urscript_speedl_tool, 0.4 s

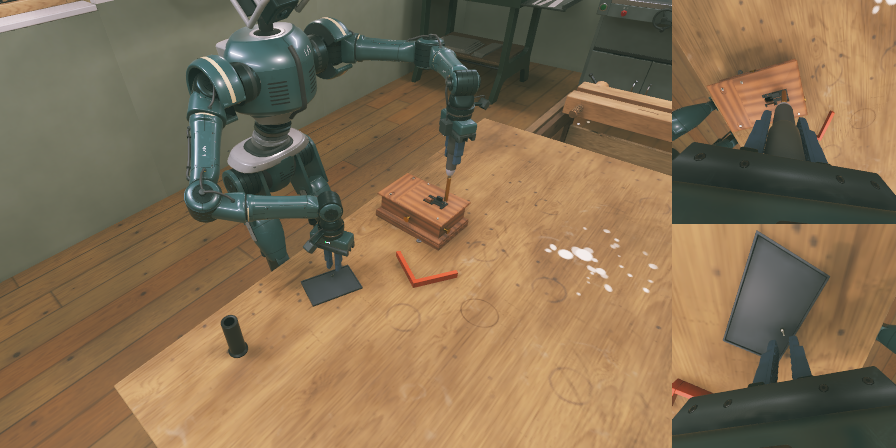R -45 866 846, 1 100 0, -90 1 44, 16. L 295 639 1030, 0 100 0, 29 0 -96, 35. Base. Camera 905, -3 65 76, 100 5 0

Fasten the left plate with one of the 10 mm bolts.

speedl(in_tool([0.000, 0.000, 0.000, 0.00, 0.00, 0.00]), a=5) # right
rq_move(217) # right
speedl(in_tool([0.000, -0.001, 0.007, 0.00, 0.00, 0.00]), a=5) # left
rq_move(254) # left
set_base([0.000, 0.000, 0.000])
